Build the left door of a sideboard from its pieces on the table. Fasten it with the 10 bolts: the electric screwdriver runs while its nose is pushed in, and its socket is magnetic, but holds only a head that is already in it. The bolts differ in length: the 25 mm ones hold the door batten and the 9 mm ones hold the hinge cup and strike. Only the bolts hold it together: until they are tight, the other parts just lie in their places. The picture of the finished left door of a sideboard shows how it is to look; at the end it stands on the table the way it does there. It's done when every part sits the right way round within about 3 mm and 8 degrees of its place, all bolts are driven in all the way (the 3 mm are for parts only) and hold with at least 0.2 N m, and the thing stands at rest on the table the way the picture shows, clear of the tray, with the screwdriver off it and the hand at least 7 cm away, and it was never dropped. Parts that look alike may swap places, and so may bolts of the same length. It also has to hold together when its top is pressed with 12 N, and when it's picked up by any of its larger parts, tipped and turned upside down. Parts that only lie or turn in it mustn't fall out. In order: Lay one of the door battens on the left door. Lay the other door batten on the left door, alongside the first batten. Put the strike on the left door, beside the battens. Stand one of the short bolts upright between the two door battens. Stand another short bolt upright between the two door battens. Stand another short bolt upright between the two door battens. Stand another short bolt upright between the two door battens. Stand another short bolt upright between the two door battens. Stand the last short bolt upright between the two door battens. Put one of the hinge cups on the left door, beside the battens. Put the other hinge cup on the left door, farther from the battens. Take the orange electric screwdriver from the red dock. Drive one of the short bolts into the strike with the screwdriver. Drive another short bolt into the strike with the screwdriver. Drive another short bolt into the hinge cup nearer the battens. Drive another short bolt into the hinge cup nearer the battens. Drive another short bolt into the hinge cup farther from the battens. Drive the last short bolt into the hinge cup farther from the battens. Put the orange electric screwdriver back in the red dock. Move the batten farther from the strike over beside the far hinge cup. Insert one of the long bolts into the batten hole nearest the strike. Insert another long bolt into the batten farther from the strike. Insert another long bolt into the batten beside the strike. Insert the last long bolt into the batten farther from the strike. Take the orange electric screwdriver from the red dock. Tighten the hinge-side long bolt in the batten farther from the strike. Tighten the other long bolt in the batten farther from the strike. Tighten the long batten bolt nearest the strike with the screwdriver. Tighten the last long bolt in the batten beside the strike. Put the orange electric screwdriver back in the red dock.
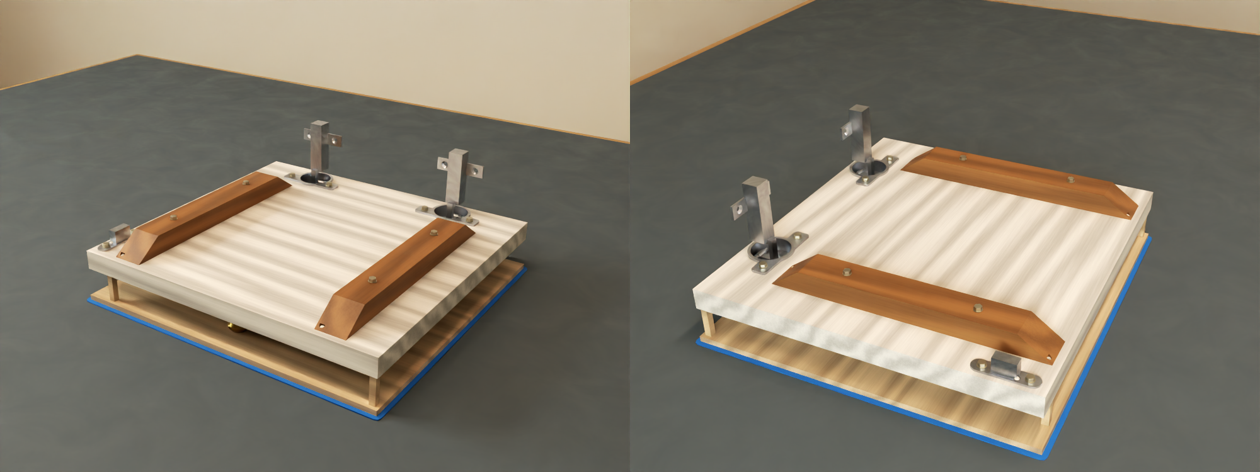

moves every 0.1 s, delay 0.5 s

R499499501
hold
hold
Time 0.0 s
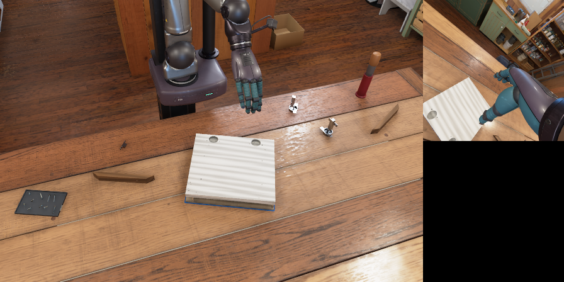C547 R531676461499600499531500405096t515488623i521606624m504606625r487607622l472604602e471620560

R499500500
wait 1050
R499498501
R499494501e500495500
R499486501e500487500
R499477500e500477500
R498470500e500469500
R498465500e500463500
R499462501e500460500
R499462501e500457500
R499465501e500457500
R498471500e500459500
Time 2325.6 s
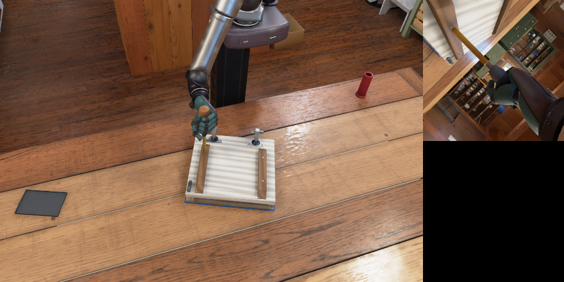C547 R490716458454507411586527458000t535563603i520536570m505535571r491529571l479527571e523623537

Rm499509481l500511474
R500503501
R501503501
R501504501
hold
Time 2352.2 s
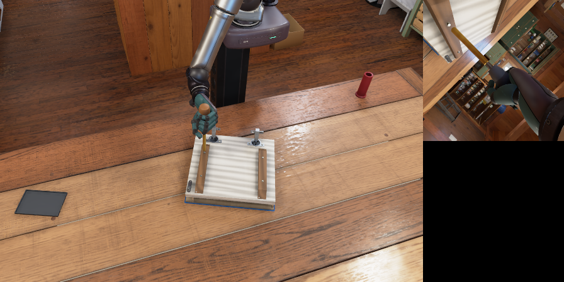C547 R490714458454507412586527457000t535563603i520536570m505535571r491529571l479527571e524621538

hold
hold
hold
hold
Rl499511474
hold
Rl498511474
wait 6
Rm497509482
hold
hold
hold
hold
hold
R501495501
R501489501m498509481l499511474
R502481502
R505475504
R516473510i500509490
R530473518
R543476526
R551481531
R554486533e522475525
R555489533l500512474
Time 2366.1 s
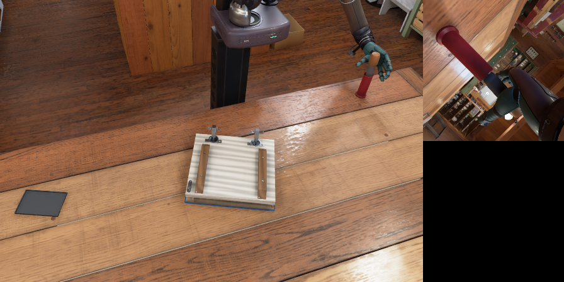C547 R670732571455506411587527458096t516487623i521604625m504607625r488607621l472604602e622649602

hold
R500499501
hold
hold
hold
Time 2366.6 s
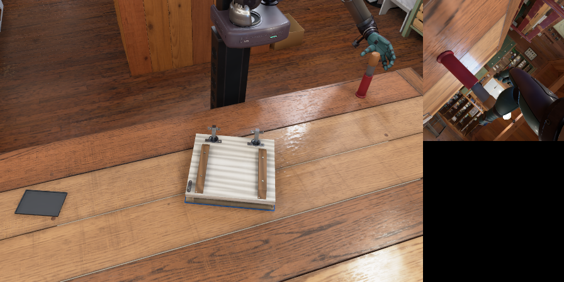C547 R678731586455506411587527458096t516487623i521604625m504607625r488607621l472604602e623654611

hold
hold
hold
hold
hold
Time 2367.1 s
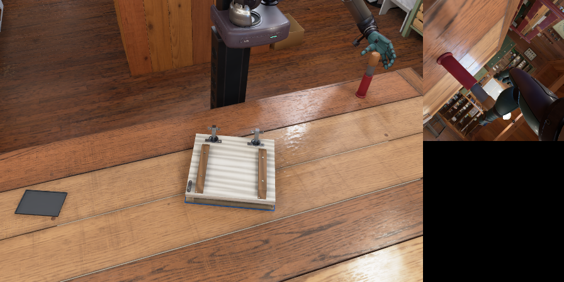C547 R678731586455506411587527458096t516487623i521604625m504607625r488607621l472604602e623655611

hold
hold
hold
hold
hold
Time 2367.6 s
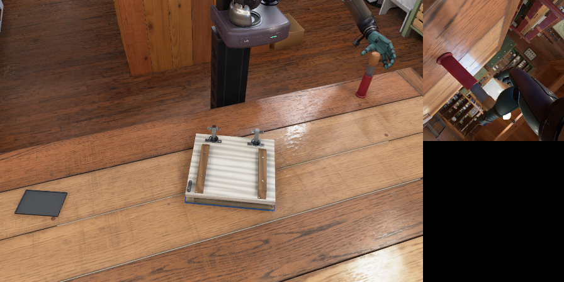C547 R678731586455506411587527458096t516487623i521604625m504607625r488607621l472604602e623655611

done
